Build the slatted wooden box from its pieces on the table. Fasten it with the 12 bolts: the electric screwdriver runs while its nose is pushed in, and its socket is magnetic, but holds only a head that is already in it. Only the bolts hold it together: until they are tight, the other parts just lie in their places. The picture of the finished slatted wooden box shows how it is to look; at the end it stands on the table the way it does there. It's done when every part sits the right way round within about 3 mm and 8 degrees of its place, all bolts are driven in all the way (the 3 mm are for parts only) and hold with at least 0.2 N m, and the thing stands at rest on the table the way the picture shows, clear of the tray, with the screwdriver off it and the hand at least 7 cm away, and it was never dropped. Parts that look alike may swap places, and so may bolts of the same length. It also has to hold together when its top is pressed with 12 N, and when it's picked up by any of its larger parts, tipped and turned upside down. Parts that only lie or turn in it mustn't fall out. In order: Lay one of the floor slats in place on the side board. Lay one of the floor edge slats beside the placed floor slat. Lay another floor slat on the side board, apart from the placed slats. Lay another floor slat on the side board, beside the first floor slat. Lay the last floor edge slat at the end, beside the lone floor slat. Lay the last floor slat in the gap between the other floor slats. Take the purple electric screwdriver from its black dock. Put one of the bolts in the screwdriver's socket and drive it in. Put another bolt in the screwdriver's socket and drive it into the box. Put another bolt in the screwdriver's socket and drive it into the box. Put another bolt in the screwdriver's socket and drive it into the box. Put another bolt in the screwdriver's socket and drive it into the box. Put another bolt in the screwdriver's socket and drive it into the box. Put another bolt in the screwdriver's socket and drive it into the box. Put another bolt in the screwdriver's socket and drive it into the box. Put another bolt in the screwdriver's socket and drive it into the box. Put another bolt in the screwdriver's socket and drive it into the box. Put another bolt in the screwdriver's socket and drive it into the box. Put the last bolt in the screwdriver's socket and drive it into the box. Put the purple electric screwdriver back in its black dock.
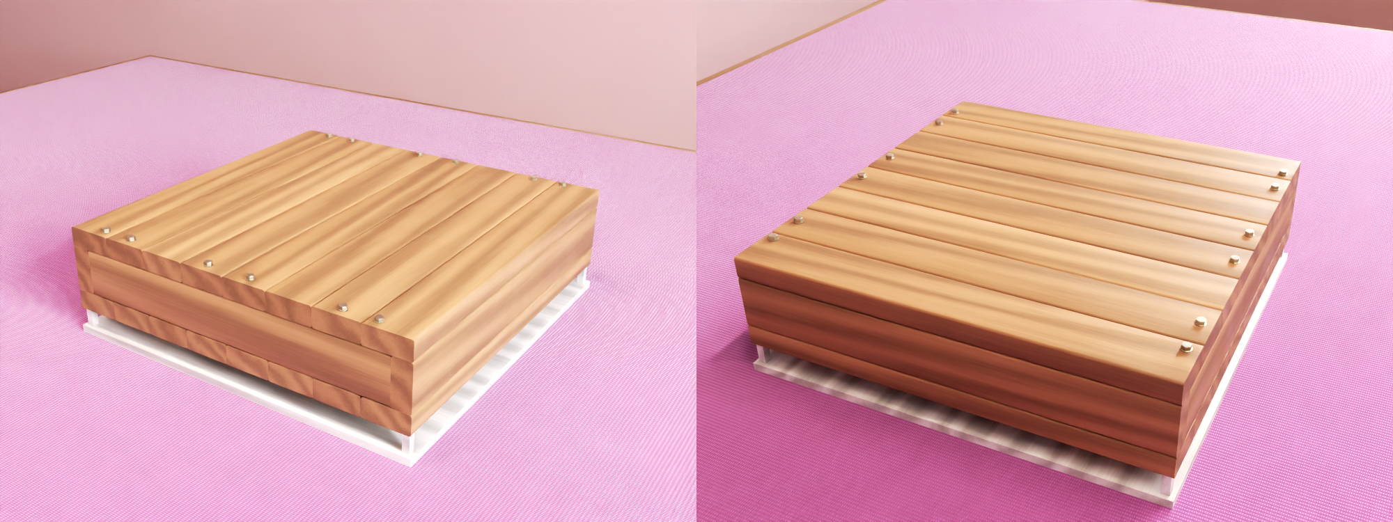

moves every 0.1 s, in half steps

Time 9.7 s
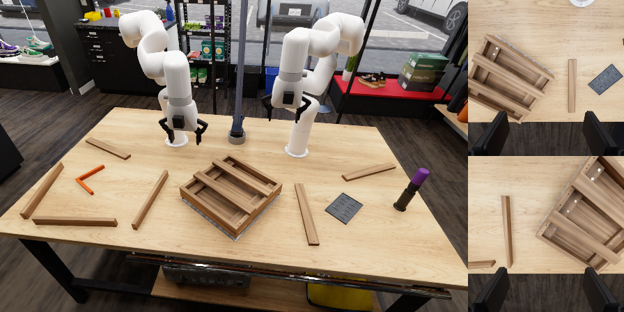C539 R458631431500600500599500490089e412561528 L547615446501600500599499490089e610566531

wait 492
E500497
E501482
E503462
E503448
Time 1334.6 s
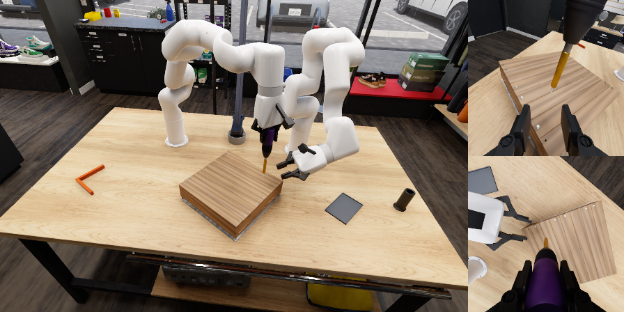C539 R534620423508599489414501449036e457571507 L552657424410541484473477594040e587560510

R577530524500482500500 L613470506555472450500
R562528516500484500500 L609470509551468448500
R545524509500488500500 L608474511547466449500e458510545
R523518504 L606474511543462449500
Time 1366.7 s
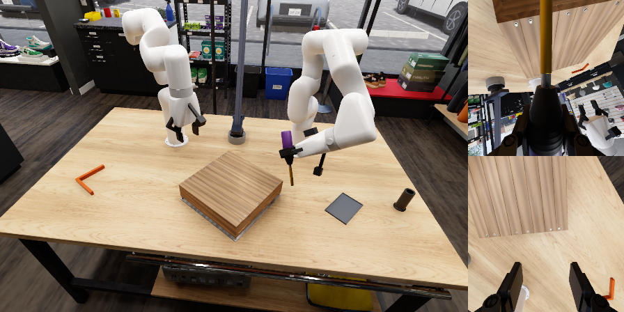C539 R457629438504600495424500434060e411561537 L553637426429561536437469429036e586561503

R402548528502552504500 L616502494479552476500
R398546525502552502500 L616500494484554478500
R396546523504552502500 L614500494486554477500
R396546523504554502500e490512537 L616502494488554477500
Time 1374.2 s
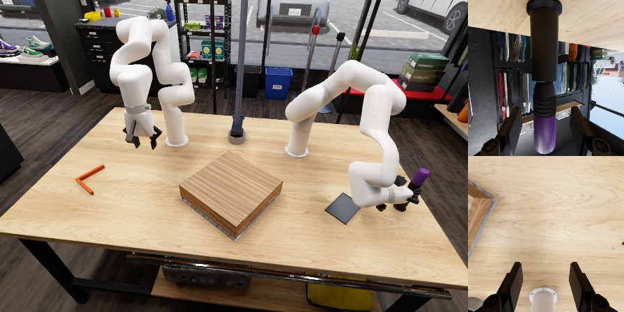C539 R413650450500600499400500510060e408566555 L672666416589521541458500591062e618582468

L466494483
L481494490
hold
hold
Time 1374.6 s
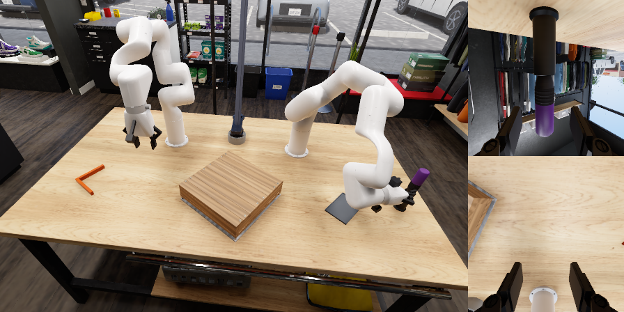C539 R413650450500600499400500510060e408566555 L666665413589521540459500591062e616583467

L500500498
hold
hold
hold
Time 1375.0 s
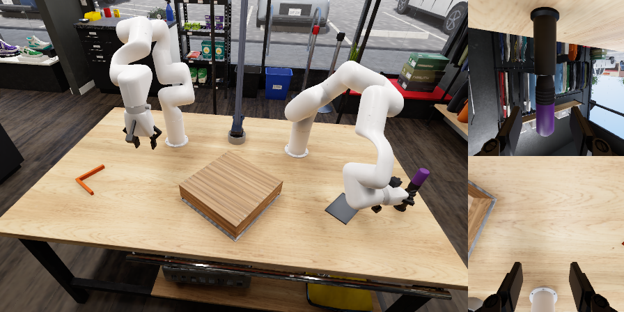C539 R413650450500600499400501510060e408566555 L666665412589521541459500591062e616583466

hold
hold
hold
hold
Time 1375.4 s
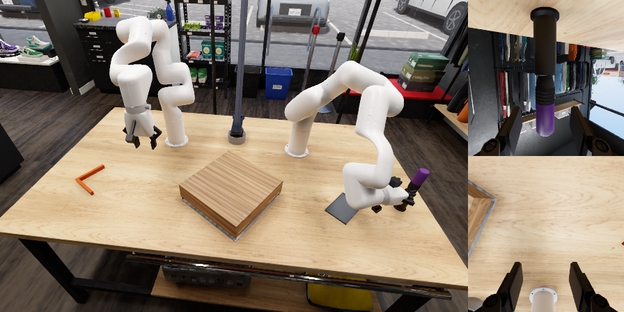C539 R413650450500600499400501510060e408566555 L666665413589521541459500591062e616583466

hold
hold
hold
hold
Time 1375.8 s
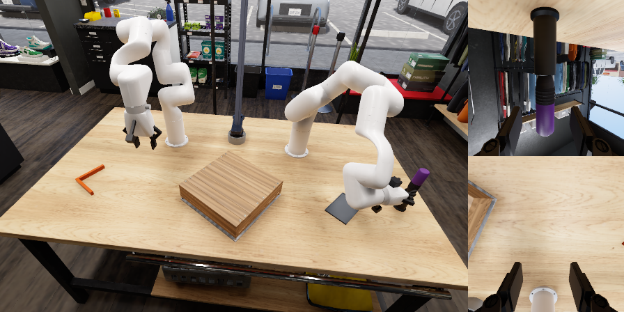C539 R413650450500600499400501510060e408566555 L666665413589521541459500591062e616583466

done
